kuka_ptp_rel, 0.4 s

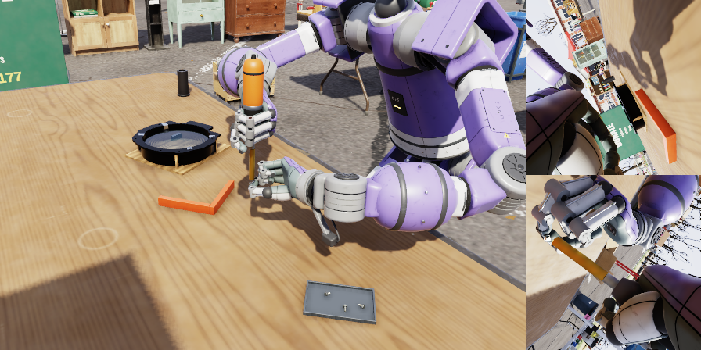R joints 98 20 -69 102 -141 35 116, 603 144 219, 93 33 -16, -36 91 -21, 0, tips 36 65 102, 20 36 72, 5 33 72, -9 29 68. L joints 64 51 -38 93 134 -55 -163, 552 118 100, 73 -65 -22, 66 75 -1, 0, tips 17 -40 106, 19 -53 108, 7 -43 69, -10 -41 61. Torso joints 332. Base. Camera 944 815 531, -47 -76 -45, -86 51 2

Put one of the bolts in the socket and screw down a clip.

R: PTP_REL {A1 0.00, A2 0.01, A3 -0.02, A4 -0.07, A5 0.05, A6 -0.07, A7 -0.04}
R: SET_index({index_x 0.0, index_y -1.0, index_z -1.0})
R: SET_middle({middle_x 1.2, middle_y 0.0, middle_z 0.0})
L: PTP_REL {A1 -9.58, A2 1.40, A3 5.42, A4 10.89, A5 -8.33, A6 17.02, A7 7.72}
